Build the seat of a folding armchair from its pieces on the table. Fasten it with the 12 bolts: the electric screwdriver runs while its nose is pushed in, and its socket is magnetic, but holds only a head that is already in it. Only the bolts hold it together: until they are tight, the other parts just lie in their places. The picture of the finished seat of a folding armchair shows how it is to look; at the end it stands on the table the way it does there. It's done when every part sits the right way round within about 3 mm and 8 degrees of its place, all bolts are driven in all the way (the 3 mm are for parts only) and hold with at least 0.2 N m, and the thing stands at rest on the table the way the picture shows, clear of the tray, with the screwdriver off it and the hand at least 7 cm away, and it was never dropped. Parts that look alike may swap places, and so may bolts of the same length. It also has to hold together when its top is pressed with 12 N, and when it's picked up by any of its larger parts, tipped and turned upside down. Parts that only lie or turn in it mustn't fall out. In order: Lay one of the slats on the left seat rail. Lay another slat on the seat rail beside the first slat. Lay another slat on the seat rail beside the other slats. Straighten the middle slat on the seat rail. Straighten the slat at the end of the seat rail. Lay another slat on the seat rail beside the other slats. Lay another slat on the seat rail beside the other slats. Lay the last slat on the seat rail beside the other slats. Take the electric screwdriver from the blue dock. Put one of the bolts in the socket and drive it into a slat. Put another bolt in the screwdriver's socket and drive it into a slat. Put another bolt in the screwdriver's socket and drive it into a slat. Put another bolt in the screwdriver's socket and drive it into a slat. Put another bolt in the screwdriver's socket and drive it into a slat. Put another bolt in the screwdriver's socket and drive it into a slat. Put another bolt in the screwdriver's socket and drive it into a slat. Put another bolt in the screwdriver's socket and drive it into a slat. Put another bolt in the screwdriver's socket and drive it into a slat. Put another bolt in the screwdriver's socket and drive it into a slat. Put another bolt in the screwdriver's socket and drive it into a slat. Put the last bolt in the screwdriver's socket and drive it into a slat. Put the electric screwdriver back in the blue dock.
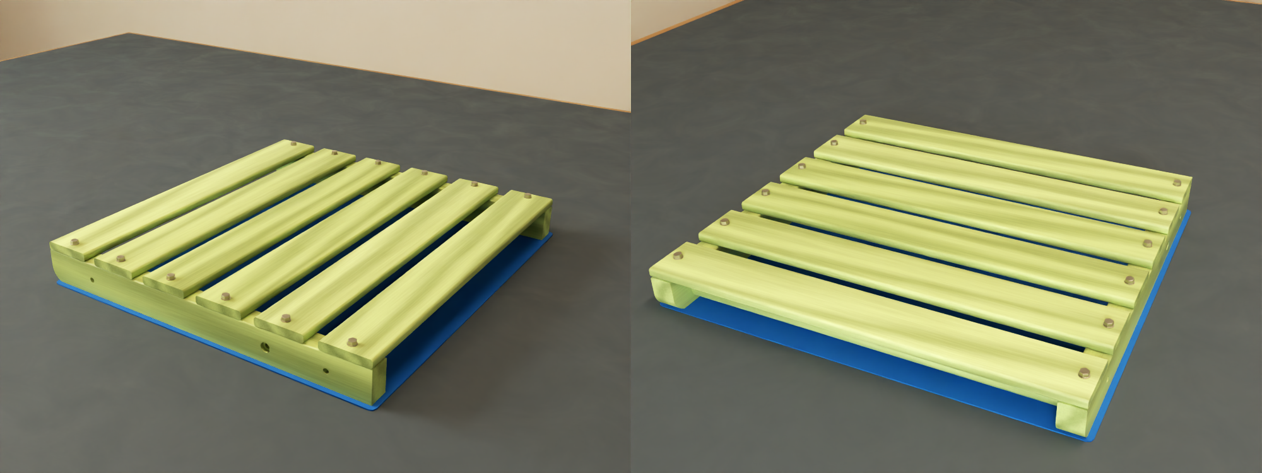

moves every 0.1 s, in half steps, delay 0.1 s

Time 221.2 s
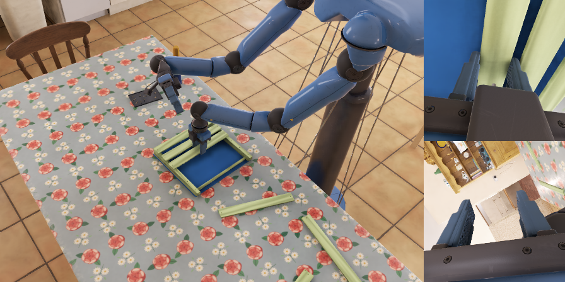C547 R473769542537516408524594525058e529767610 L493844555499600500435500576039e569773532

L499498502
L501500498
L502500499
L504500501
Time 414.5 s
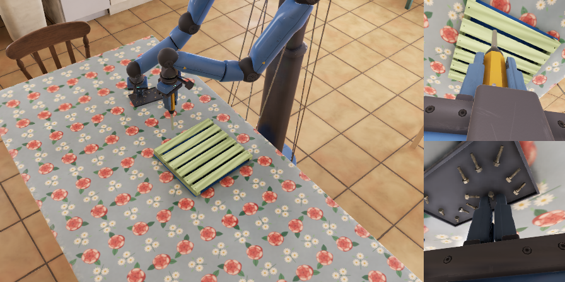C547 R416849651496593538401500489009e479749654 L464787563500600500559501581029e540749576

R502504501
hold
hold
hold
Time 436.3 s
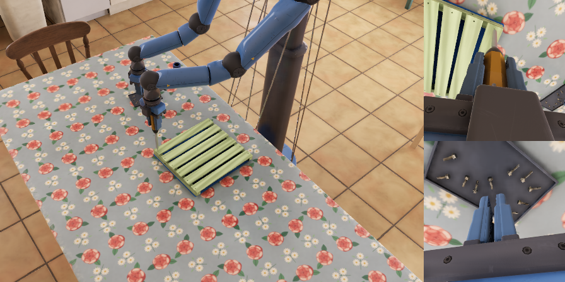C547 R417845649497600501470500404009e490755664 L448804550500600500422500562029e526739569

hold
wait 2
L502498501
hold
hold
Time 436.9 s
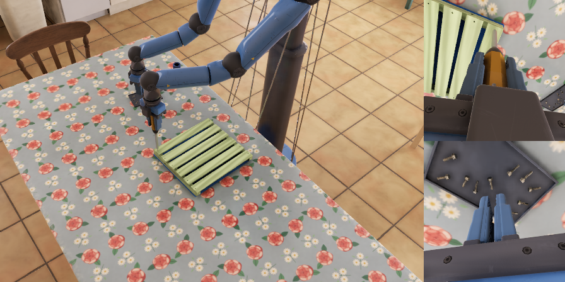C547 R417845649497600501470500404009e490755664 L448804550500600500422500562029e526739569

hold
hold
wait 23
R506504499
R517514498500502500500 L500502503
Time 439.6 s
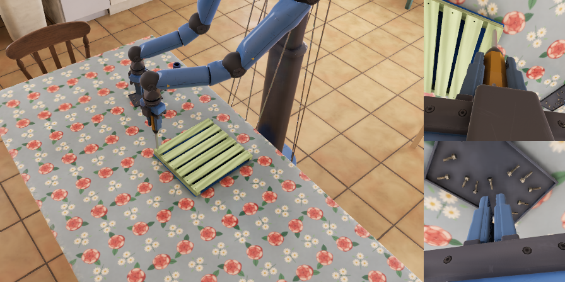C547 R418846649497600501470500404009e490755664 L448804550500600500422500562029e526739569

R520516497500504500500 L500504503
R511512498 L500502500
R501508498 L500500500
R500506500 L500502500
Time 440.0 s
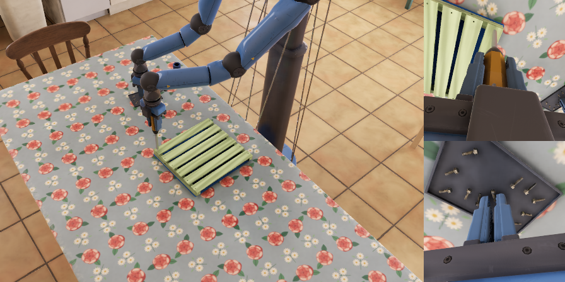C547 R420849648497600501469500405009e492755664 L448805551500600500422500562029e526739569

R500504500 L500504500
R502504501 L500504500
R500504500500500500491 L503506500
R500502500 L506506499
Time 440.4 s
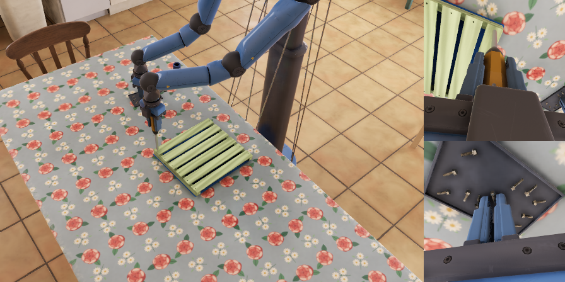C547 R420850648497600501469500405009e491755663 L448805551500600500422500562029e525738569

L504506501
L500506503
L498506503
L496500499
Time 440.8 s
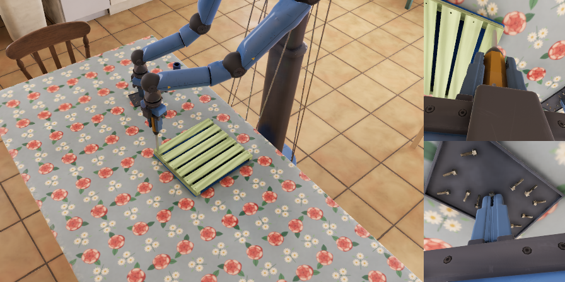C547 R420850648498600501469500405002e491755663 L448807551500600499422500562029e526739569

L500496497
L504496498
L504498501
L500498503
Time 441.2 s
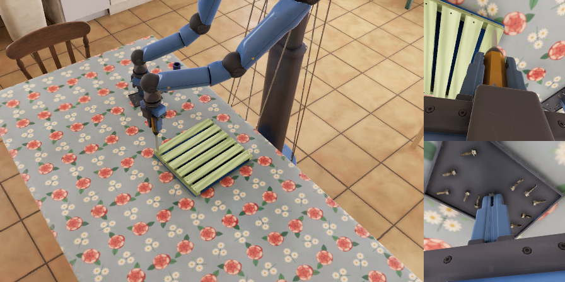C547 R420850648497600501469500405002e491755663 L449806550500600500422500562029e526739569

L496498502
L496498499
L498498499
hold
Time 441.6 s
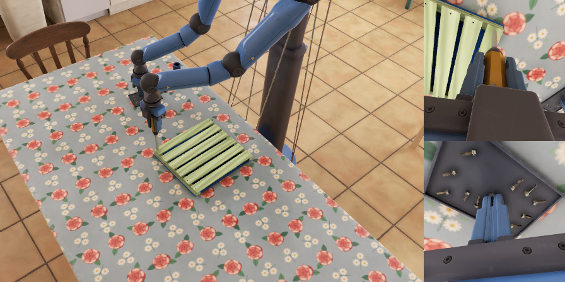C547 R420850648498600501469500405002e491755663 L448806551500600500422500562029e525738569

L502500501
hold
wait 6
R502500501
R500484500 L500500500
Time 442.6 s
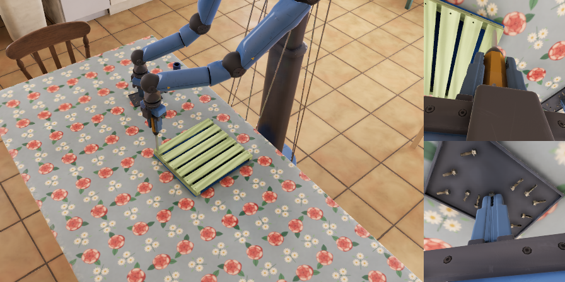C547 R420850648497600501469500405002e491755663 L448807551500600500422500562029e526738569

R501466498497502500500 L500504500
R508458486488510496500 L500508500
R519462474480520490500 L502512501
R526474459469530484500 L502512501
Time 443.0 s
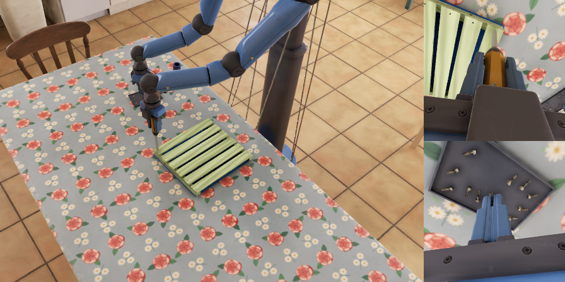C547 R422843646499600495463495407002e495756665 L448808551500600500422500562029e525738569

R530486450460536483500
R532490444457540480500 L500510500
R533490442456542479500
R531488441454542478500
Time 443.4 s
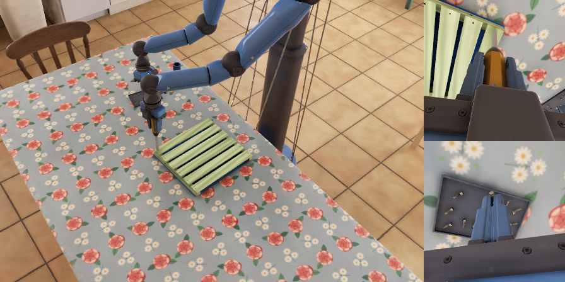C547 R428840637506595470441479422002e498757666 L448808551500600499422501562029e525738569

R531488441454540481500
R529486444454542481500
R528486446456542479500 L503510500
R525484446454542481500
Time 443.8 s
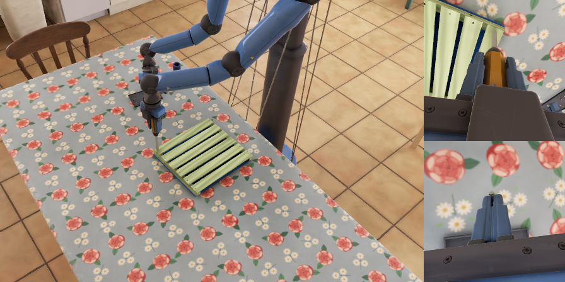C547 R435837623503575434414468459002e506759668 L448808551500600499422501562029e525738569

R527484448454542481500
R527484450457542480500
R527484450456542482500
R526484452454540481500
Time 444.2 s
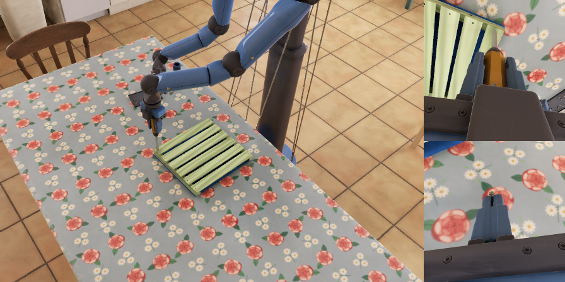C547 R441833611488550414403475499002e515759669 L448808551500600500422500562029e525738569

R525486454454540481500
R521486458460538483500 L502510501
R518488463466534485500
R508494469476524489500
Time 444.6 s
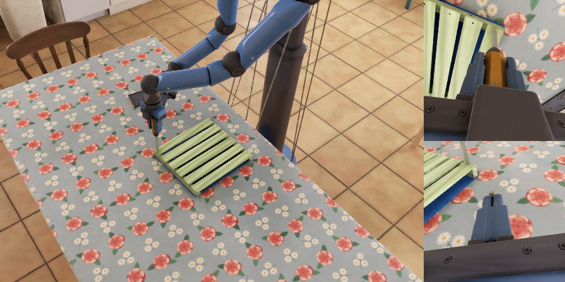C547 R447830601467524409406493532002e521760670 L448808551500600499422500562029e525738569

R501500478489512494500
R497500488
R498500493498500499500
R498500496
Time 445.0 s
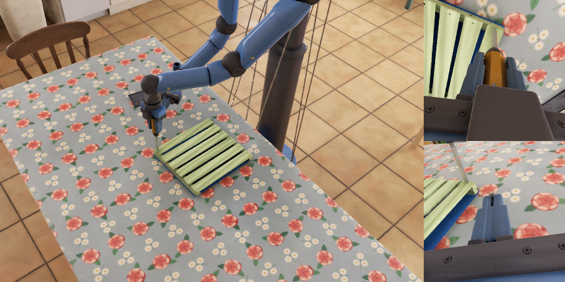C547 R447829597460518410409500541002e520760670 L448809551500600499422500562029e525738569

R500500497
R500500497 L502510501
R500500497
R500500497
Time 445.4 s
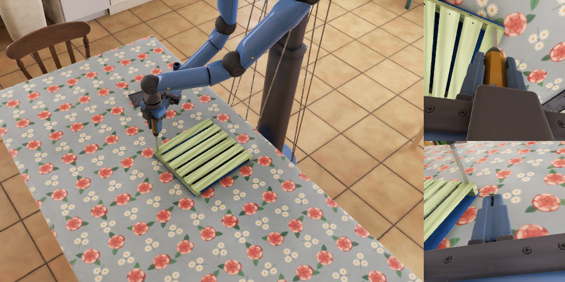C547 R447829597460518410409500541002e519760670 L448809551500600499422501562029e525738569

L502510501
hold
hold
hold
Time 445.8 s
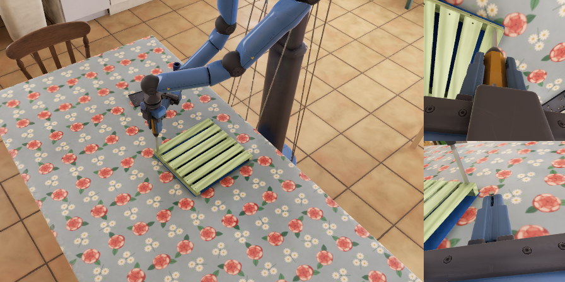C547 R447829597460518410409500540002e519760670 L448809551500600499422501562029e525738569

hold
L500510500
hold
hold
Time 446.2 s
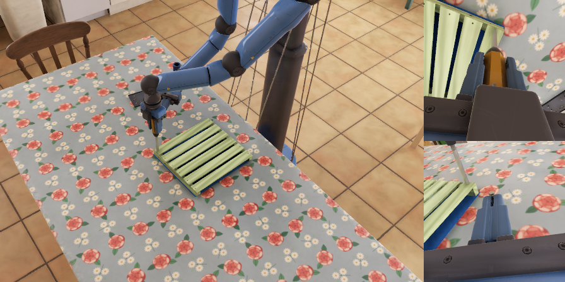C547 R447829597460518410409500540002e519760670 L448809551500600499422501562029e524738569

hold
hold
hold
hold
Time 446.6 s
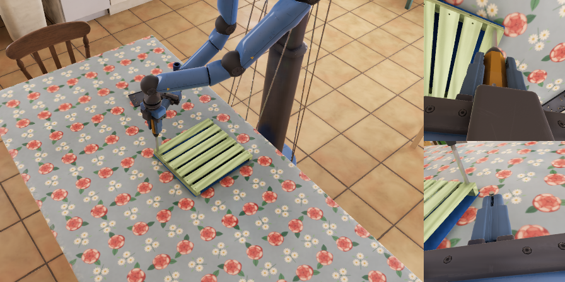C547 R447829597460518410409500540002e519760670 L448809551500600499422501562029e524738569

hold
hold
hold
hold
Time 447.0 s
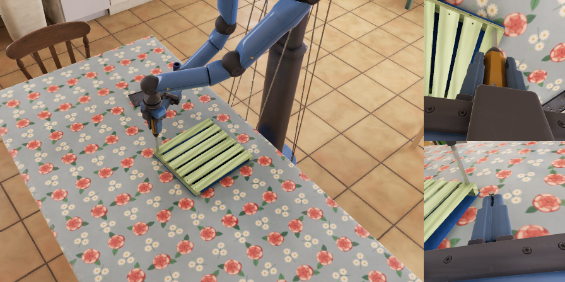C547 R447829597460518410409500540002e519760670 L448809551500600499422501562029e524738569

hold
hold
hold
hold
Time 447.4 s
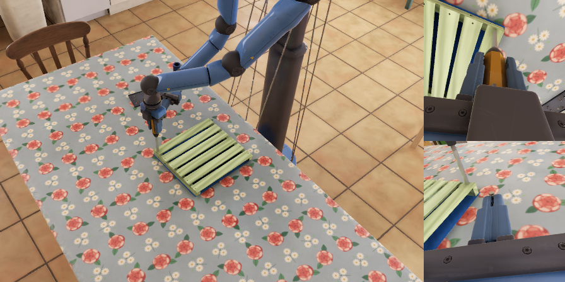C547 R447829597460518410409500540002e519760670 L448809551500600499422501562029e525738569

hold
hold
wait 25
L502500501
L502482501
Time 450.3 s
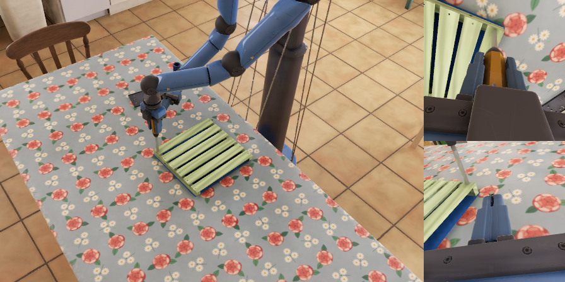C547 R447829597460518410409500540002e519760670 L448809551500600499422501562029e525738569

L500468510
L500456527
L500458550
L501464573
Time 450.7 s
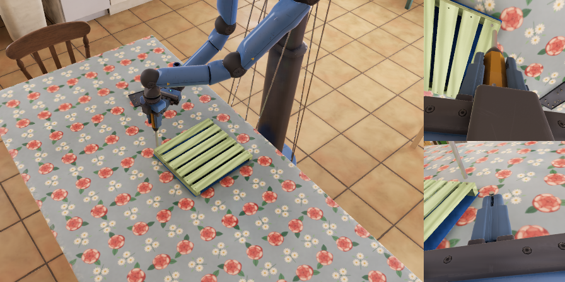C547 R447829596460518410409500540002e519760670 L448801556500600500422500562029e527740572

L500466587501500498500
L499468592
L496466589
L495468586
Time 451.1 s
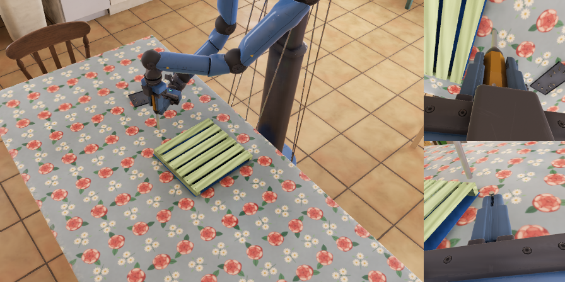C547 R447829597460518410409500541002e519760670 L448795574500600500422500562029e527741578

L495468584
L497470580
L498476563
L500490537
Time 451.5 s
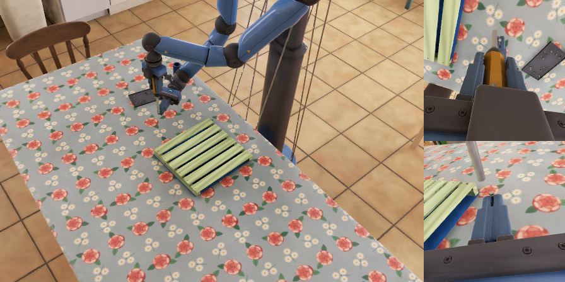C547 R447829597460518410409500540002e519760670 L447788593500600500422500562029e526740587

L500500517
L498502509
L499500504
R500498500
